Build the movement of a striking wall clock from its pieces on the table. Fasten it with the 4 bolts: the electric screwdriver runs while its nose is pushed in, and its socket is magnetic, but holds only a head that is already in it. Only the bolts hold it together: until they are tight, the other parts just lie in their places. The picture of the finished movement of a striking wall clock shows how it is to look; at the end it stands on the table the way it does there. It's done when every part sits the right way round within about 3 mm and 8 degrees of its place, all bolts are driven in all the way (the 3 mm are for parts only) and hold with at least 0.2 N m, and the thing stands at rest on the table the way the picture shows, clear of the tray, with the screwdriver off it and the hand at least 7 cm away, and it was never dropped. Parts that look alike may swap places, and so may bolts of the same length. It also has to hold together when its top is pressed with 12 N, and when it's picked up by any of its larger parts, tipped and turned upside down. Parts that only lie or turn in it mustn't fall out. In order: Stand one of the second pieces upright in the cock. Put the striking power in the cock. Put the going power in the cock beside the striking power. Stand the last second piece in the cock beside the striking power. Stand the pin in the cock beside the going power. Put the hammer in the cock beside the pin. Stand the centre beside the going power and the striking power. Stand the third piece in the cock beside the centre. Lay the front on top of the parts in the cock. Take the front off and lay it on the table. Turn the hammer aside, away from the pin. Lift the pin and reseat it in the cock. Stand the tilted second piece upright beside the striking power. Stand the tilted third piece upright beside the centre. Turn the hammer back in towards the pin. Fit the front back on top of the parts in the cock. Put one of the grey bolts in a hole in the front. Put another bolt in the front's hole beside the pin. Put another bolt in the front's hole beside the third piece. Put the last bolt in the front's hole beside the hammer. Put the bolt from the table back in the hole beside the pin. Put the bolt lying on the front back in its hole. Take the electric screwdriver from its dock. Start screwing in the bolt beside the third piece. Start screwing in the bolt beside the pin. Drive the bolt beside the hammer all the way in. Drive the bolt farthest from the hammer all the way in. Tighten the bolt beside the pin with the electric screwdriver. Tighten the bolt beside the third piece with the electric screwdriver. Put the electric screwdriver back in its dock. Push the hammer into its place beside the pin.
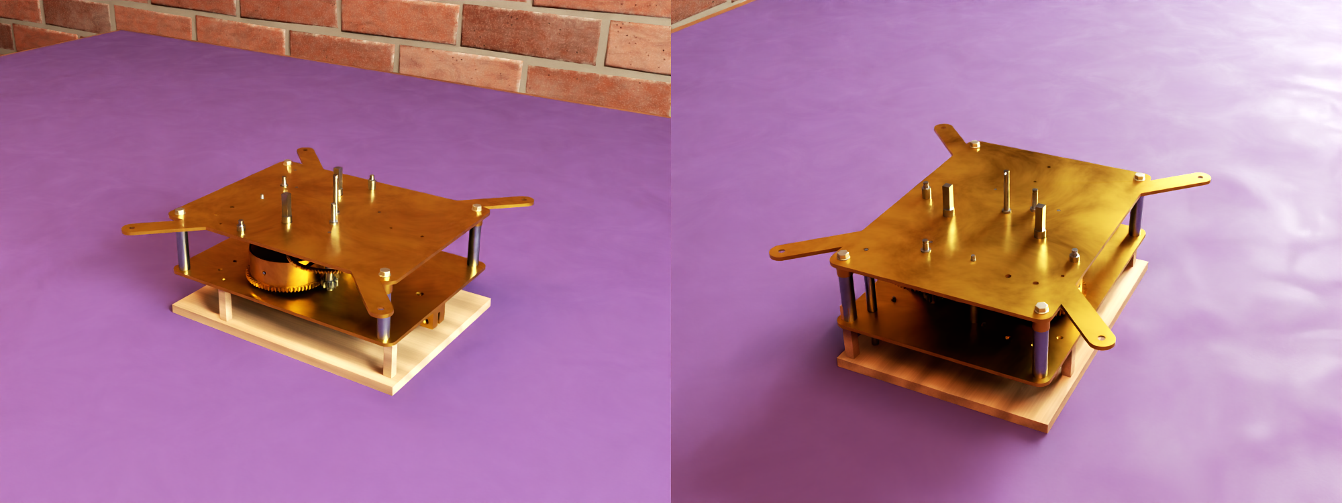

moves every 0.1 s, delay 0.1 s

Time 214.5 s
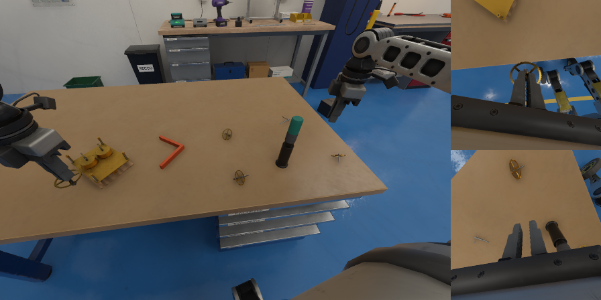C545 R588581366500600500474500403014e609528297 L409579305501600500598499481004e379538240 E480545

R490500505500498500500 L494500494500498500500 B496500441
R488500506500498500500 L494500493500498500500 B497501447
R487500507500498500500 L493500492500498500500 B497501453
R487500507500498500500 L492500491500497500500 B497500458
